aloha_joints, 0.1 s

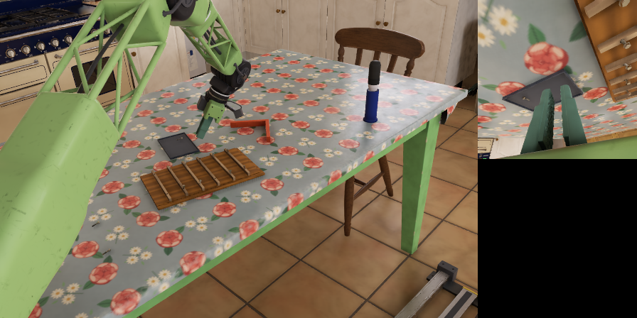R joints 13 60 73 31 63 47, 1008 -100 43, -8 48 -87, -98 -21 -3, 12. Torso joints 609. Base. Camera -150 -360 633, 86 10 -50, 8 -99 -7
[0.220, 1.049, 1.269, 0.537, 1.092, 0.822, 0.12, 0.609, 0.000, 0.000, 0.000]

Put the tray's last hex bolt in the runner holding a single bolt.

[0.226, 1.130, 1.117, 0.636, 1.283, 0.809, 0.12, 0.609, 0.000, 0.000, 0.000]
